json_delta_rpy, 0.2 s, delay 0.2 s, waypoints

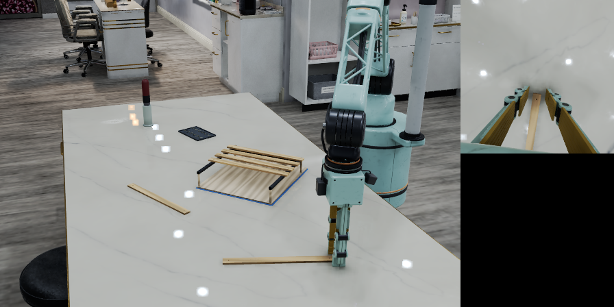R 540 733 25, 0 0 -100, 26 97 0, 48. Base. Camera 1128 1801 786, -25 -89 -38, -96 28 -1

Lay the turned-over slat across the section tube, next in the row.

{"arm": {"position": {"x": 11.0, "y": -3.2, "z": 18.9}, "rotation": {"roll": -0.2, "pitch": -0.3, "yaw": -0.2}}, "base": {"forward": 0.0, "left": -0.1, "turn_left": 0.0}}
